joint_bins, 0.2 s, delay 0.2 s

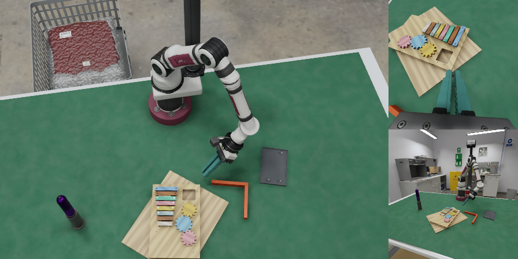R joints -39 39 114 -66 64 -37, 339 84 85, 22 -60 -77, -97 -16 -16, 6. Camera 978 -49 1504, -50 7 -87, 16 99 -1

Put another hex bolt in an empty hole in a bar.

141 141 143 78 145 144 0
